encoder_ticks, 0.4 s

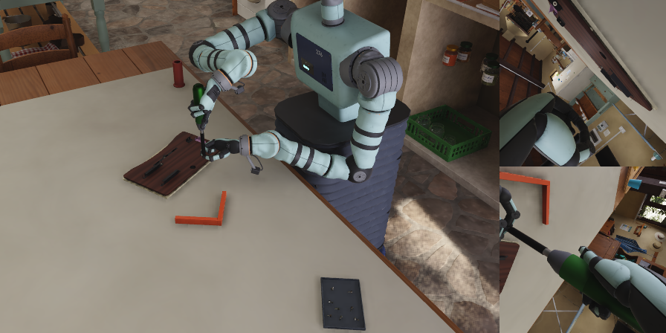R joints 83 23 -56 106 62 -127 41, 550 9 265, 65 -57 -50, 56 81 -18, 0, tips 56 80 66, 17 31 73, 4 21 58. L joints 11 3 -28 113 -6 -28 -64, 521 37 113, 98 20 -7, -20 98 -5, 0, tips 14 -34 90, 16 -44 91, 6 -36 59. Torso joints 205. Base. Camera 1004 1202 1003, -39 -70 -59, -88 48 0
2990,2304,1413,3254,2753,609,2510,0,56,80,66,17,31,73,4,21,58,2168,2080,1734,3335,1983,1727,1320,0,14,-34,90,16,-44,91,6,-36,59,205,0,0,2048

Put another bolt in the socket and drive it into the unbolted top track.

3000,2304,1428,3252,2774,594,2508,0,54,80,68,17,29,66,5,25,50,2166,2080,1734,3335,1982,1728,1320,0,14,-34,90,16,-42,91,6,-36,59,205,0,0,2048
